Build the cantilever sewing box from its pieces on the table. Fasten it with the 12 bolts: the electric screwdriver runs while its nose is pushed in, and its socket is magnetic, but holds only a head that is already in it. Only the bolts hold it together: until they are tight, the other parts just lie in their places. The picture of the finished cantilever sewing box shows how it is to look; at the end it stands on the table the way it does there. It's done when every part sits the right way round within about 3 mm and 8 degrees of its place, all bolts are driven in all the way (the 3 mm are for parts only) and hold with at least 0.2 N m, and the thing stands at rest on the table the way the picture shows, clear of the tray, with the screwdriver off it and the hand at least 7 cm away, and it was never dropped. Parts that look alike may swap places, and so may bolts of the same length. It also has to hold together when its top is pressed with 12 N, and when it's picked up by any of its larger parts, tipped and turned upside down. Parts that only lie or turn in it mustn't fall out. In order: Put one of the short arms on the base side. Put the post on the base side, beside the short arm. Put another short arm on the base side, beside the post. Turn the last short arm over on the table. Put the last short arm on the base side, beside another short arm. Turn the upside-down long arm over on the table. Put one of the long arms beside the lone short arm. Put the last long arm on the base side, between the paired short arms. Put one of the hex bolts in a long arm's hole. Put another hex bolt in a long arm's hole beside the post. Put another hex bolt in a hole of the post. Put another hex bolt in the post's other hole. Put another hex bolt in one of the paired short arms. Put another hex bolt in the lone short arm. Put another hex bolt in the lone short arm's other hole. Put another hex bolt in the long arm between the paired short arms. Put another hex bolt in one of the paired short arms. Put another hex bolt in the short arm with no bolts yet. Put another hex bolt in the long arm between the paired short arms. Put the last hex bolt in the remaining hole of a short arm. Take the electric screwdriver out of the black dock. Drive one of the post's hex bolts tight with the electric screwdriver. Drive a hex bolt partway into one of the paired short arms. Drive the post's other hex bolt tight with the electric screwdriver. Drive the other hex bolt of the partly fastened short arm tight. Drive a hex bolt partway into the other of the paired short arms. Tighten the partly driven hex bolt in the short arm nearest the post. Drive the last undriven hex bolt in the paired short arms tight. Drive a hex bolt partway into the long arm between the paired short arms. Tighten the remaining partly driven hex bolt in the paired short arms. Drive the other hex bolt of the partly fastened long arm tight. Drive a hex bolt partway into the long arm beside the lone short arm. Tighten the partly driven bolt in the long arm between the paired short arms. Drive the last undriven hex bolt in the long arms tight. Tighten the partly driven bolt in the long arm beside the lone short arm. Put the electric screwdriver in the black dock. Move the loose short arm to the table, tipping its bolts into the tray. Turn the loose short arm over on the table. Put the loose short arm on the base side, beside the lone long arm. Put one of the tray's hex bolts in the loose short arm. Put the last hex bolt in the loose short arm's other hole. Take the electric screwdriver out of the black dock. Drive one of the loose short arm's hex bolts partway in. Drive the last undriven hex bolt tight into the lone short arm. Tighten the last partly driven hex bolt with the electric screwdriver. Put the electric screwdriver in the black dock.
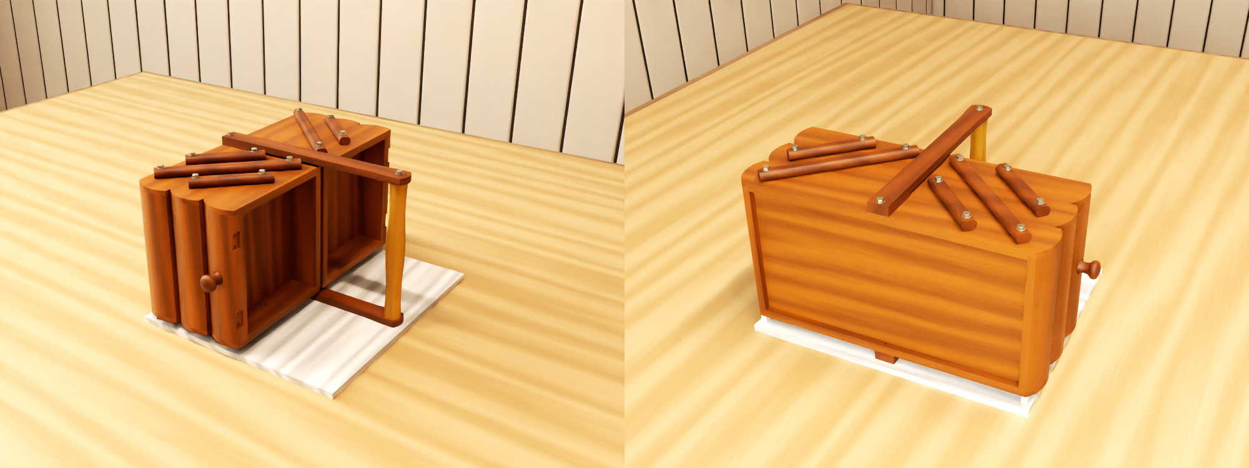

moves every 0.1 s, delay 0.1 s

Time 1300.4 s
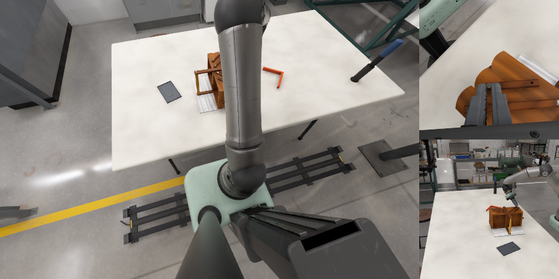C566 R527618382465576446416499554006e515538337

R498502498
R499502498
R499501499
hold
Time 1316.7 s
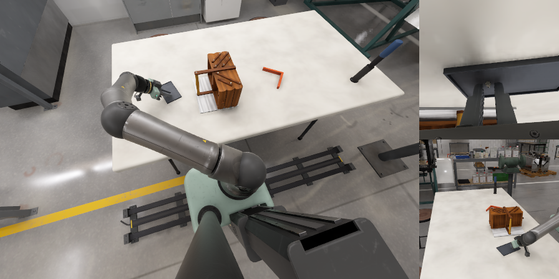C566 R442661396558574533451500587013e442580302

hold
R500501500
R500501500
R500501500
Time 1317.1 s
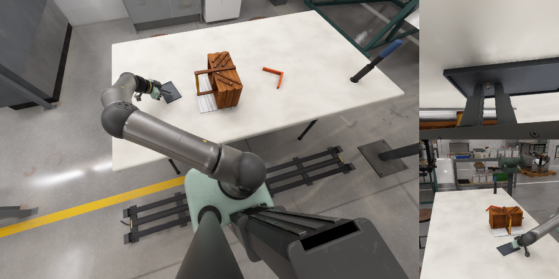C566 R442661396558574533451500587013e442581302

R500501500
R500501500
hold
R500500500
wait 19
R500500500500500500487
hold
hold
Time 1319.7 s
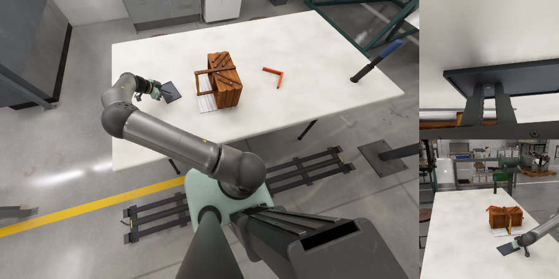C566 R442662396558574533451500587006e442581302

hold
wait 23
R500496500
R500490500
R501482499
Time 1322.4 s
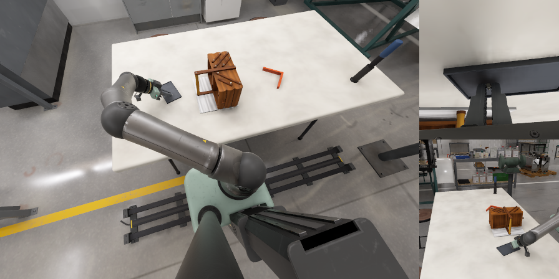C566 R442659396558574533451500587006e443579302

R502476498
R504469499499499502500
R507463500497498504500
R513459500495498507500
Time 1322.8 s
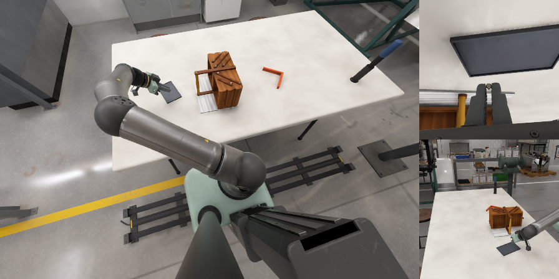C566 R444644396554578532449501586006e446569300

R519459500494497510500
R524461500493495512500
R529465500492495513500
R532468500490494514500
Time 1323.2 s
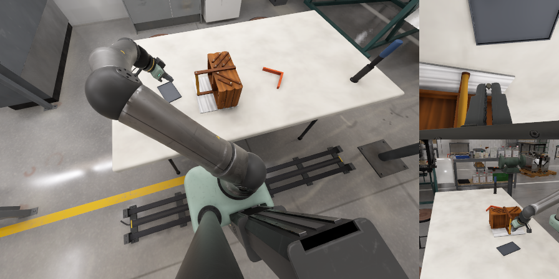C566 R454629396539588527444500583006e461547300

R532471499489494515500
R534473498488494516500
R535475497487493516500
R536477497486492516500
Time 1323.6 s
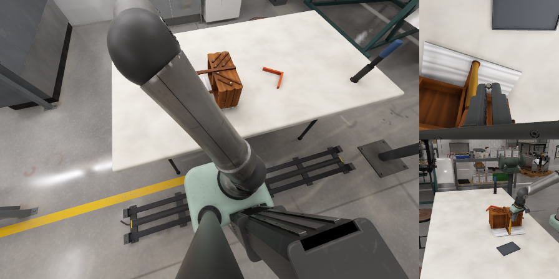C566 R469617395515598513436500577006e482531305

R538480497485492516500
R539482498484493517500
R540485497483493517500
R540488497482492516500
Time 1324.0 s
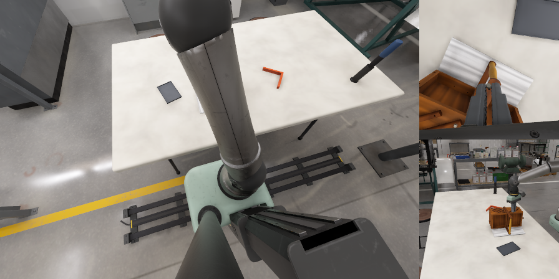C566 R486609394490599489427500568006e499527314

R541491497482492516500
R541496497482492515500e518517537
R540501496482492514500
R535508497483493512500
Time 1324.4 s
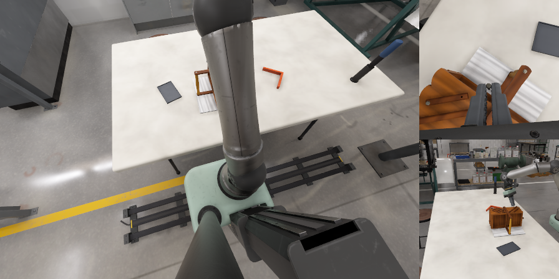C566 R504606393471588461419499559006e508533329

R530513497486495509500
R522517498490496506500
R514518499494497503500
R508518500497499501500
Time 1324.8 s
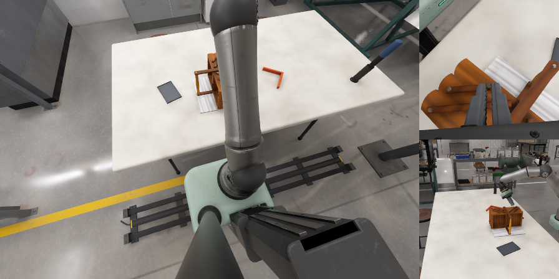C566 R515613392465577446416500554006e513541340

R503515500
R501510500500500500500
hold
hold
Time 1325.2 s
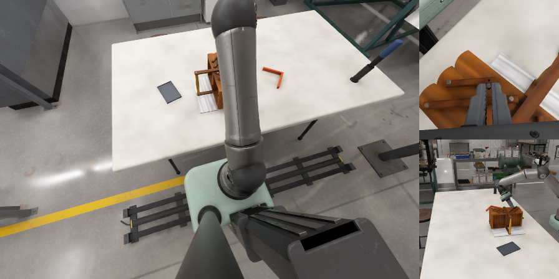C566 R515617392465576445416500554006e513543342

R500500500
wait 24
R499500499
R498501497
R497502495
R496502495
